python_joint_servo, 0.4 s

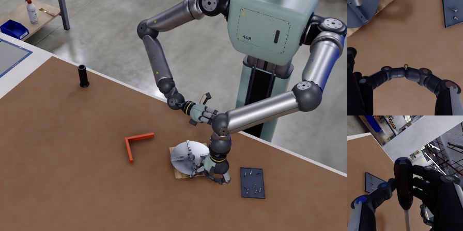R joints 17 57 -62 112 -13 34 61, 373 -24 188, 10 99 0, 47 -5 88, 23, tips 0 -22 145, 23 19 146, 0 19 146, -23 18 146. L joints 90 8 -112 68 -69 8 63, 598 49 126, 0 0 -100, -3 100 0, 0, tips 0 9 128, 23 -84 142, 0 -6 130, -23 -85 142. Torso joints 787. Base. Camera 1499 332 1477, -61 -32 -73, -48 88 2
right.servo_j([0.300, 0.991, -1.085, 1.950, -0.221, 0.585, 1.070])
right.gripper.move(0.023)
right.move_thumb(0.000, -0.022, 0.145)
right.move_index(0.023, 0.019, 0.146)
right.move_middle(0.000, 0.019, 0.146)
right.move_ring(-0.023, 0.018, 0.146)
left.servo_j([1.569, 0.141, -1.948, 1.184, -1.213, 0.137, 1.100])
left.gripper.move(0.000)
left.move_thumb(0.000, 0.009, 0.128)
left.move_index(0.023, -0.084, 0.142)
left.move_middle(0.000, -0.006, 0.130)
left.move_ring(-0.023, -0.085, 0.142)
torso.move(0.787)
base.move(0.000, 0.000, 0.000)

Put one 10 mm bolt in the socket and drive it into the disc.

right.servo_j([0.378, 0.829, -1.199, 1.784, -0.217, 0.587, 0.609])
right.gripper.move(0.008)
right.move_thumb(0.000, 0.005, 0.133)
right.move_index(0.023, 0.003, 0.140)
right.move_middle(0.000, 0.006, 0.141)
right.move_ring(-0.023, 0.004, 0.141)
left.servo_j([1.572, 0.120, -1.940, 1.213, -1.215, 0.123, 1.091])
left.move_thumb(0.000, 0.006, 0.127)
left.move_middle(0.000, -0.003, 0.129)
left.move_ring(-0.023, -0.084, 0.142)
